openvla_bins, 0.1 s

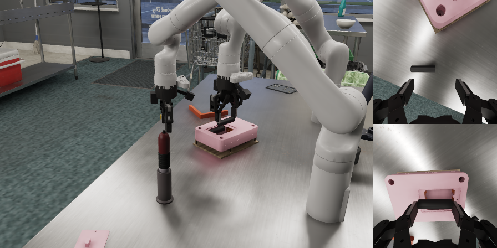R 138 -30 1252, 0 92 39, -79 24 -57, 66. L -69 0 1259, 0 92 39, 19 38 -90, 79. Camera 579, 0 -92 -39

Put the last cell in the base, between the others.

127 133 128 128 127 128 191 128 128 128 128 128 128 237
